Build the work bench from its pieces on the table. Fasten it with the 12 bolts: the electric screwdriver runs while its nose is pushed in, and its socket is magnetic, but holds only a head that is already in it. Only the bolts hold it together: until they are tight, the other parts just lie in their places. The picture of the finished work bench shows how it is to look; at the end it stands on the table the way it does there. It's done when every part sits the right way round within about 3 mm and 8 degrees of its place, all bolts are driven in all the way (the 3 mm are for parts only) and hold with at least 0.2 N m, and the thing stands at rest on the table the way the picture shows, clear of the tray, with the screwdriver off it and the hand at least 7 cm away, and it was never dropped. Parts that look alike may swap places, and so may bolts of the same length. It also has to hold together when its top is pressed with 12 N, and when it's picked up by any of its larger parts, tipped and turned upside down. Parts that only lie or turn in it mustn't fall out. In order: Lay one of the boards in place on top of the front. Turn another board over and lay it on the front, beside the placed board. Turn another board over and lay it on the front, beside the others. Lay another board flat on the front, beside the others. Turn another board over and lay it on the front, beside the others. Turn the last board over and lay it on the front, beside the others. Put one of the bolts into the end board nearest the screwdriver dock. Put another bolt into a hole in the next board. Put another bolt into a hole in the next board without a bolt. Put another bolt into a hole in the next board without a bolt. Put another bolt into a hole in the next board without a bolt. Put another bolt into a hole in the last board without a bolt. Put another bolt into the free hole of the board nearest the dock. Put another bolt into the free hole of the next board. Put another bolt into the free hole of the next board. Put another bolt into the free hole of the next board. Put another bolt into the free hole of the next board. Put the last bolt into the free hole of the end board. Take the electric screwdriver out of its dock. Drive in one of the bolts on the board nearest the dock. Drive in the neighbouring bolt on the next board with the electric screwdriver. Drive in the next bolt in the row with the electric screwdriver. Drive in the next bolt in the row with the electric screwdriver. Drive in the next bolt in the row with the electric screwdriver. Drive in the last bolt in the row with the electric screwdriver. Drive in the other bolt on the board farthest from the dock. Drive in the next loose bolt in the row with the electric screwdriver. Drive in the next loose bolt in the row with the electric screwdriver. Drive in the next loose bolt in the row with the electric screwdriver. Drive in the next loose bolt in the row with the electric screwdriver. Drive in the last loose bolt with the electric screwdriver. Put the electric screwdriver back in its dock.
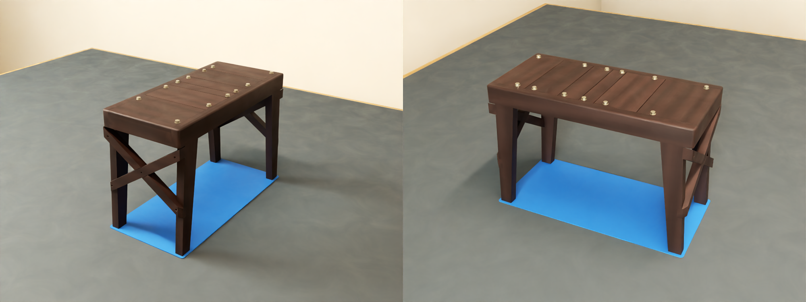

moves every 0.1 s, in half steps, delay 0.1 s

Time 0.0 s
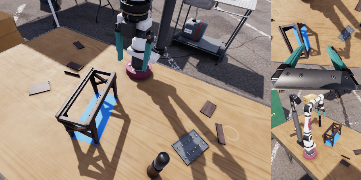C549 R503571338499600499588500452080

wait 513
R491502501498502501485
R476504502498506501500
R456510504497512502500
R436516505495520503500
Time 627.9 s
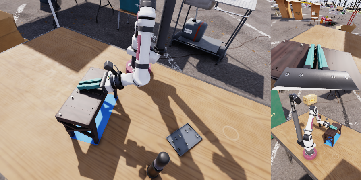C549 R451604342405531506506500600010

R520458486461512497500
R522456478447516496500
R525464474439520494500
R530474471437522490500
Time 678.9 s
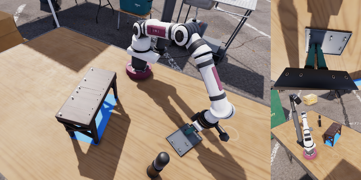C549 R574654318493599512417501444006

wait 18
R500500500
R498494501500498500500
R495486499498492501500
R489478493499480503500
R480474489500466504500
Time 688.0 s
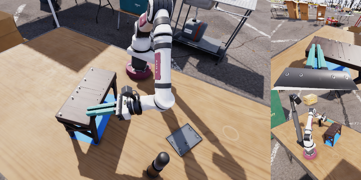C549 R467603310405531497497499600006

R500506500502500499500
hold
R498502501
R496502500
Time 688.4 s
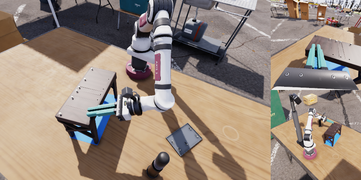C549 R467604311405531498497497600006

R497504499
R500504500
R500504500
R500504500
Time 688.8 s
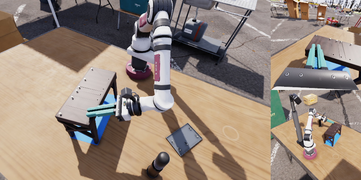C549 R467605311405531498497498600006

hold
hold
hold
hold
hold
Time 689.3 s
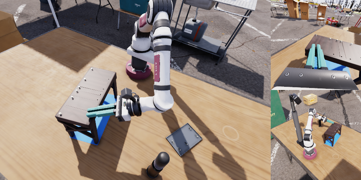C549 R467605311405531498497497600006

hold
hold
hold
R500502500
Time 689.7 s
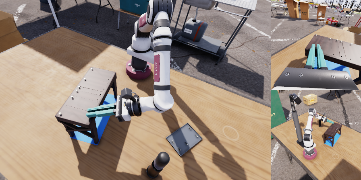C549 R467605311405531498497497600006

R502504499
R502504499
R500504500500500500504
hold
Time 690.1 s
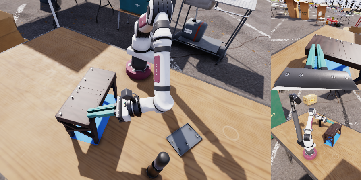C549 R467606310405531498497497600006

hold
hold
hold
hold
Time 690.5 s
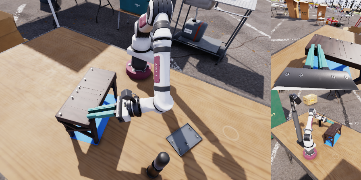C549 R467606310405531498497497600010

hold
hold
hold
hold
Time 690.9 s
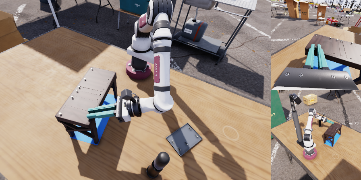C549 R467606310405531498497497600010

hold
hold
hold
hold
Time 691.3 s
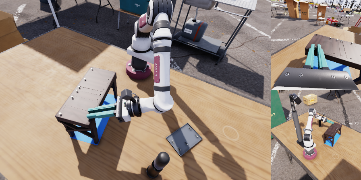C549 R467606310405531498497497600010

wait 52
R500498500
R504494500498500501500
R509488499496502500504
R516482496484506496500
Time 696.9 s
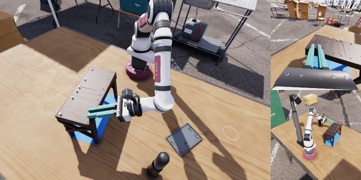C549 R468605310405531497497498600010

R523478492468510493500
R530484488455516489500
R533494486444522486500
R538500483440526484500
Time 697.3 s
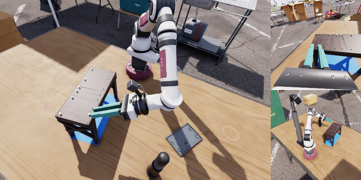C549 R474601308407537498510531595014

R542506481440526484500
R543512482442528483503
R546514483441530481500
R547516482442530483500
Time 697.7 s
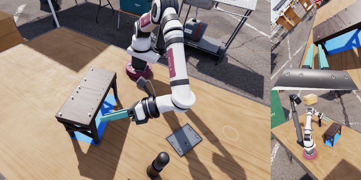C549 R484603304412548498535566567014

R549518481443532482500
R553520484445534481494
R554522485447536480500
R554526485449538479500
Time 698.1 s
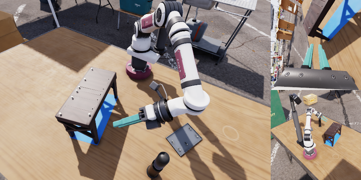C549 R494607301418557497554579529012

R555526487449538479500
R558526488450540478500
R559528490453544478500
R560528491455546477500
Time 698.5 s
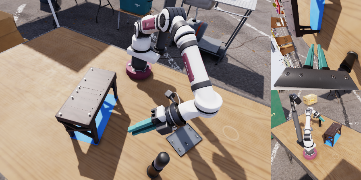C549 R506613298427568497568571480011

R560528491457546476500
R558528492460546479500
R557530495463546480500
R559532498465550479500
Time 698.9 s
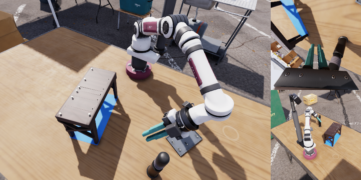C549 R519619296438578498561547437011

R560534500466554478500
R562534499466556478500
R564534498469556478500
R564534503474558478500
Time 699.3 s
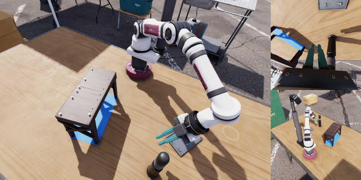C549 R533626296450587500534519408011

R565536504475560477500
R566536506479560480500
R564536507482562480500
R563534510483564482500
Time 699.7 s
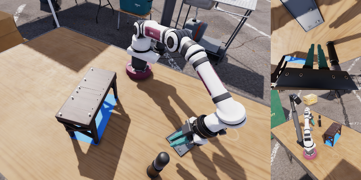C549 R549635298467594505484499401011

R563534513486564483500
R559534515490564483500
R559532515493564483500
R554530513496564484500
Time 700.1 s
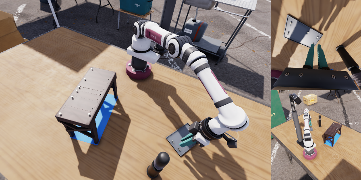C549 R561641300480597509443496418011

R545528511497558486500
R532528507499542491500
R521526504500528496500
R510520501
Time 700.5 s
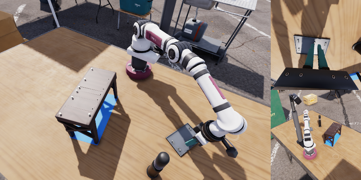C549 R570647302491599513417500445011

R502512499499502498500
hold
R500502500
hold
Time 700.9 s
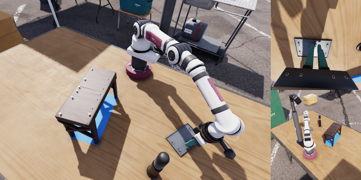C549 R570650302493599513415500448011

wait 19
R500502500
R500506500
R500508500500498500500
R500510500500496500500
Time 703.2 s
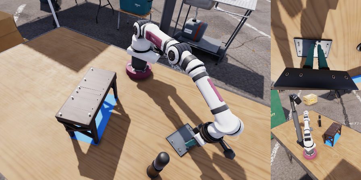C549 R570651303493599513415500447011

R500512500500496500500
R500512500
R502510499
R502508499
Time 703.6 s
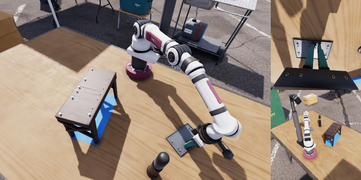C549 R570653303492599512416500445011

R501506497
hold
hold
R500502500500500500496
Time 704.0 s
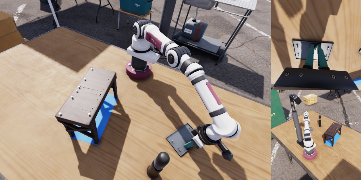C549 R571654302492599513416500445011

hold
R500502500500500500496
hold
R500502500500500500497
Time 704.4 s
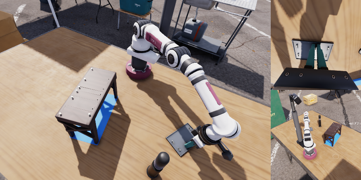C549 R571654302492599513416501445007

hold
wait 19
R498498501
R496492500500498500500
R490484499499488503500
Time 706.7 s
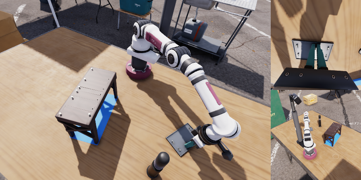C549 R570653302492599513416501445006

R481476495500474504500
R467470491502460508500
R453470490504446511500
R443468489505436513500
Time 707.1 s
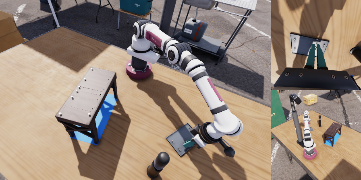C549 R566649301487599511428498431006

R437466487506434515500
R434462489510434517500
R434460494515436519500
R433458495518436520500
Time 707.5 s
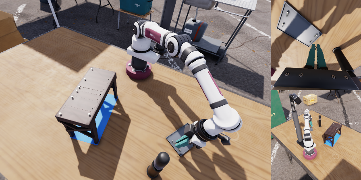C549 R551640299471595505476498403006

R431456496520436519500
R432458498523438519500
R432458502525440520500
R433458504526442522500
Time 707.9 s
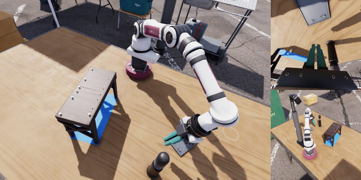C549 R537631298456590502522513403006

R434458501529442523500
R435460503534444522500
R433460508536446523500
R434460510539446524500
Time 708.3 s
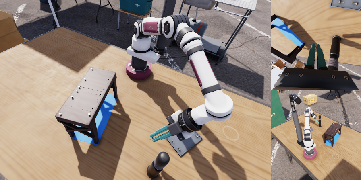C549 R524623298444583499553535423006

R437462511541448523500
R438462512543450524500
R435460514546450524500
R434462517548452523500
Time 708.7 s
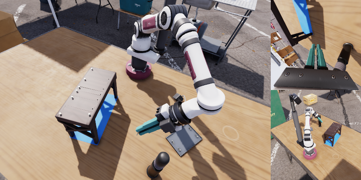C549 R510615301432573498569563464006

R438462517551456524500
R443464517552458523500
R445468517551460521500
R448470518553462520500
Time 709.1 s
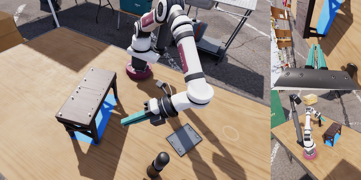C549 R496607304422562497561578514006

R448472518554466522500
R447474521556466521500
R450476522558468520500
R453482522559470519500
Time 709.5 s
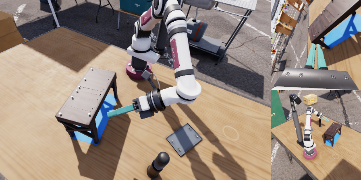C549 R485600308414551497539570560006

R455484521559472519500
R459488521559474519500
R463494519560476516500
R466500517557478516500
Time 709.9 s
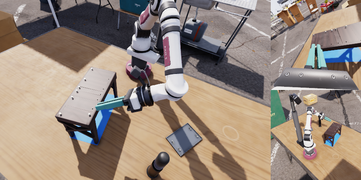C549 R474597314408538498512533594006

R472510516549480513500
R481518511535486510500
R491522508519494505500
R498522504508498502500
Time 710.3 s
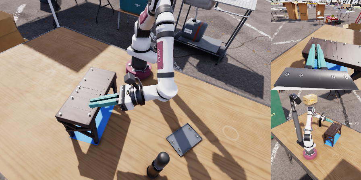C549 R469599316405532497498503600006

R501516502
R501510502
R500504500
hold
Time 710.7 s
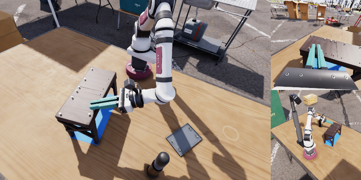C549 R469602317405531497497500600006

hold
hold
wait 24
R502504499
R503506501
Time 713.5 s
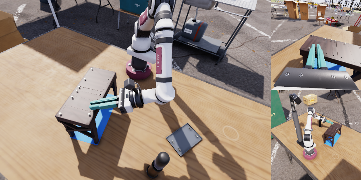C549 R469603317405531497497500600006

R500504500
hold
R497504499
hold
